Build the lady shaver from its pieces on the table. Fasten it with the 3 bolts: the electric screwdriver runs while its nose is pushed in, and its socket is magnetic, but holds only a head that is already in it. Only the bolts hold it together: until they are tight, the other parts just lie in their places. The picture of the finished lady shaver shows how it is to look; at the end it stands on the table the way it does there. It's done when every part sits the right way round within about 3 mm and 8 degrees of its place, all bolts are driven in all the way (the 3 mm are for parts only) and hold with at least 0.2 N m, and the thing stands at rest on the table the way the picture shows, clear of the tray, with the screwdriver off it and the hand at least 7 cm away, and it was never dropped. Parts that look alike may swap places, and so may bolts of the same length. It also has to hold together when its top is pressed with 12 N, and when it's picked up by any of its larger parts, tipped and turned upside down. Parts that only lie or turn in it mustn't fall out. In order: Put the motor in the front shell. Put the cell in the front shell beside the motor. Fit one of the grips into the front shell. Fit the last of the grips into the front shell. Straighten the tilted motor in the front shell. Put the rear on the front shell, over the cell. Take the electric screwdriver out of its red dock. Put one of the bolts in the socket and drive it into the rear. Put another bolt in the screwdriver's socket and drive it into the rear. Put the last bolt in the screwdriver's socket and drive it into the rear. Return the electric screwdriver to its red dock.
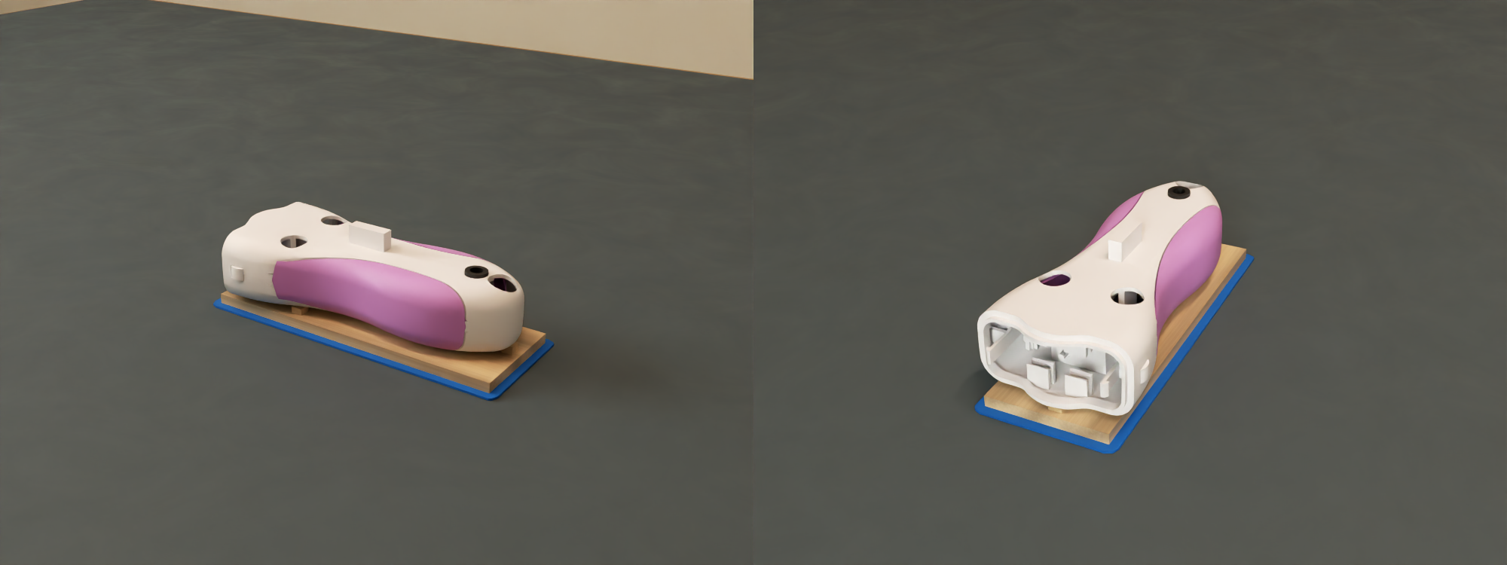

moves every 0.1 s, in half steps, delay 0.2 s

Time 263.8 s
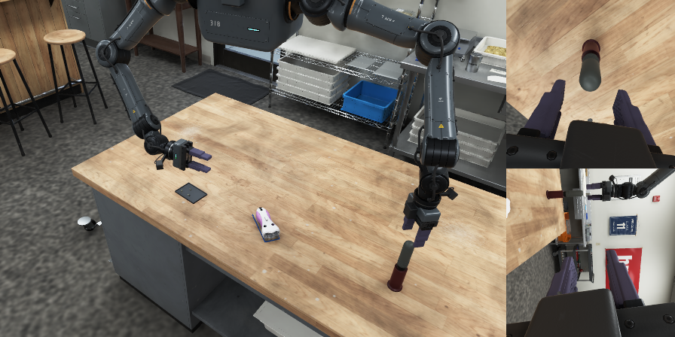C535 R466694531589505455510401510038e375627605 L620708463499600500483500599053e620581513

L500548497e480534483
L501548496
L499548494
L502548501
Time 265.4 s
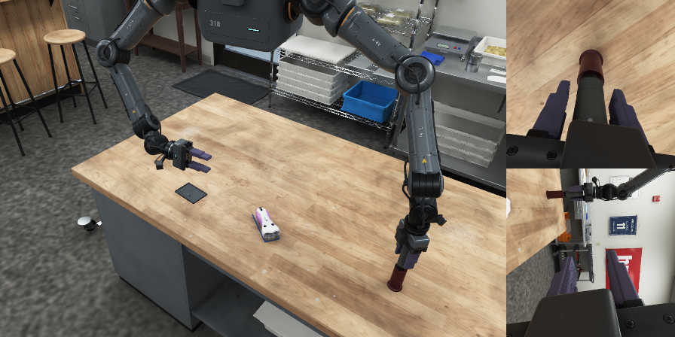C535 R466694531589505455510401510038e375627605 L620732462499600500483500599049e609601507

L500500500500500500490
L500500500500500500490
L500500500500500500490
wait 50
R498502503504502501532 L500496500
R494512508513512502500 L500486500
R488522516525522503500 L500472500
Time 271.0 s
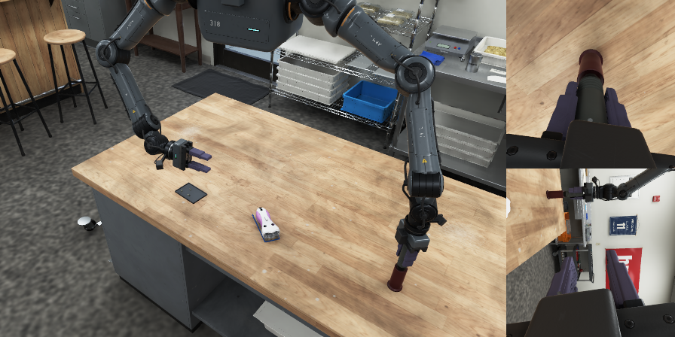C535 R466694531589505455510401510038e375627605 L620731462499600500483500599032e609601507

R484532526536532504500 L500462500
R477536528545538505500 L500454500
R475542531548542505500e496488554 L500440500
R472544532548544505500 L501430498
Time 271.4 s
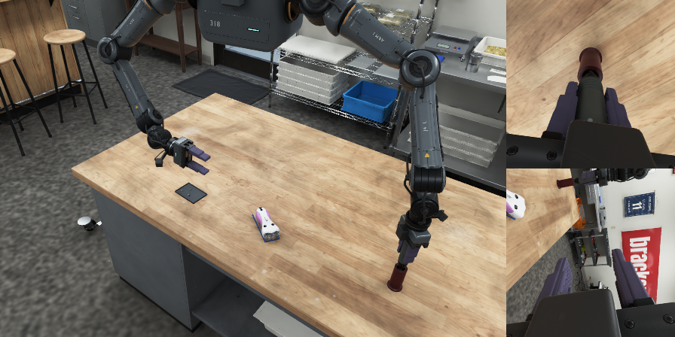C535 R464698534581516444512401490058e374627613 L620726463499600500483500599032e612596508

R474542536550542506500 L502426497
R473540537550542506500 L496430502500502500500
R473540537550544506500 L484438516500508503500
R477544543550544506500 L467450528500516507500
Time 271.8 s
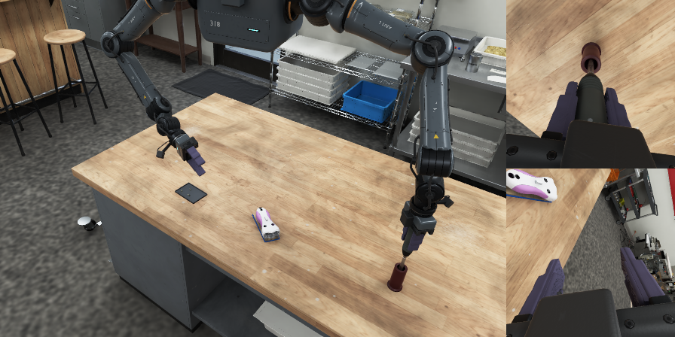C535 R458708542559543432507414450070e374624624 L620712462500600500483500599032e618585512

R477542543550542506500 L449482544499526509500
R477540543550542506500 L434510558498534513500
R477540543550542506500 L425520564497536515500
R480540542550542506500 L426516562497536515500
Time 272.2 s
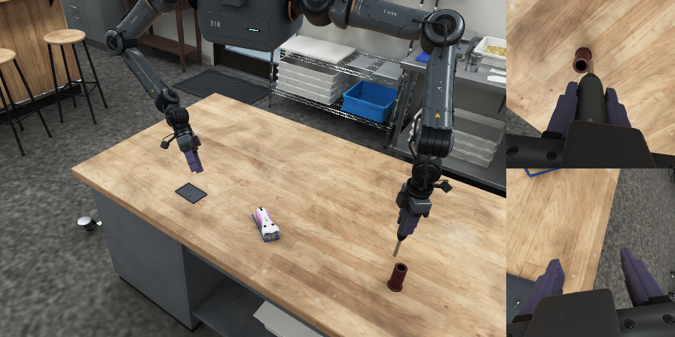C535 R452717551535571439488439422070e376624630 L613702468496600500496500600032e623575517

R479538544550542506500 L427516564497534515500
R481538548550542506500 L427516564495534514500
R481540550551542507500 L429516565496534517500
R485540546547538507500 L433514560494532518500
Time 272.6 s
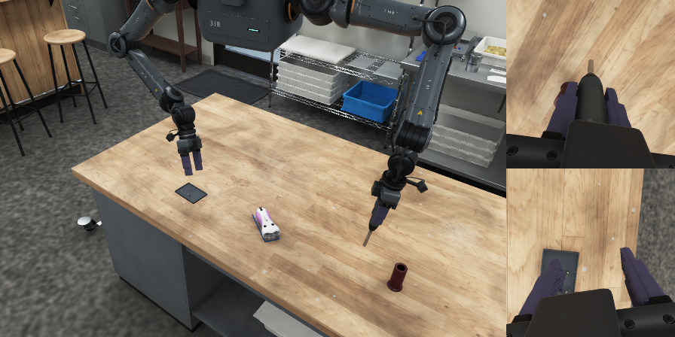C535 R447726560515591462462470413070e379627631 L596707483485599500523504597032e624573519

R488544533536530504500 L433510563493532517500
R493550524525520503500 L432510567493532517500
R496546509 L433512573492532519500
R501534498503502500500 L432512572490530520500
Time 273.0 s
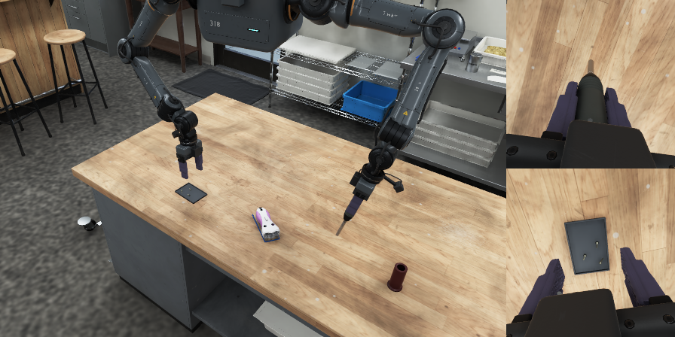C535 R444735570504600492439496421070e387634630 L580710497473596500546513588032e624574519

R500518497 L432510572489530522500
L434506571489528522500
R500500500 L436504572488528521500
L435502574485528524500
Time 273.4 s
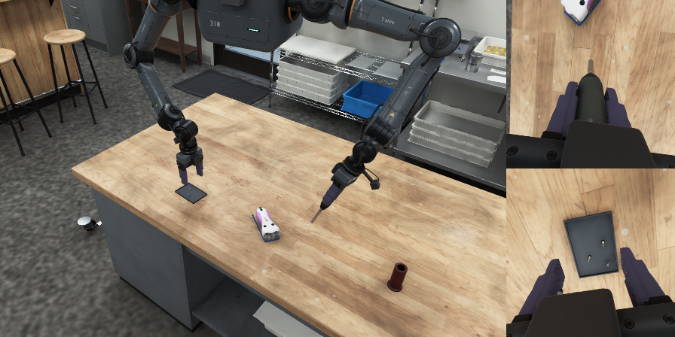C535 R443743571503600497435499424070e391637628 L564713513459591502563527573032e623579519

L438502576483526524500e488542499
L440502577483522524500
L440498577479522526500
L442494581476522527500
